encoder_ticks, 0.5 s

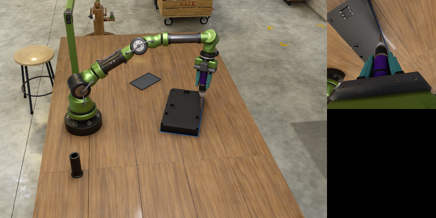R joints -16 57 -38 37 -21 121 71, 550 0 948, -12 -18 -98, 87 -50 -1, 38. Camera 143 -1389 1902, 13 78 -61, 99 -14 3
1870,2701,1611,2464,1809,3428,2855,38

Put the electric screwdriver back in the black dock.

1877,2707,1611,2445,1800,3447,2845,1
